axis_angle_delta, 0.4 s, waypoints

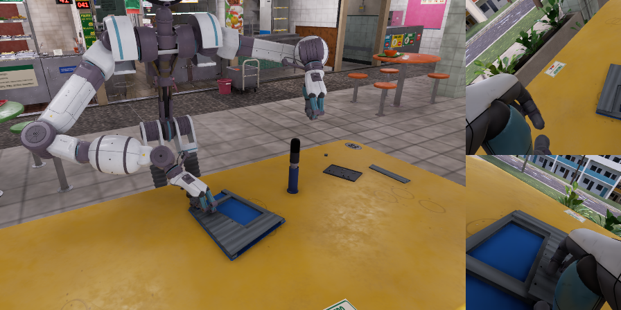R 573 -49 774, 10 21 -97, 93 34 16, 28, tips 24 25 133, 24 92 135, 9 55 86. L 644 360 1090, 0 1 -100, -94 34 1, 2, tips 24 -42 134, 26 -75 136, 9 -54 92. Base. Camera 1529 -368 1458, -83 38 -42, 43 90 -3

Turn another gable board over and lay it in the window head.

right position: 0.0 0.0 0.6; rotation: -0.57 0.81 -0.10 5.5; gripper: 2.8; thumb: 0.0 -0.1 0.0; index: 0.0 -0.1 0.0; middle: 0.0 0.0 0.5
left position: 0.0 0.0 0.0; rotation: 0.02 0.66 0.75 0.1; gripper: 0.3; thumb: 0.0 0.1 0.0; index: 0.0 0.1 -0.1
base: 0.0 0.0 0.0
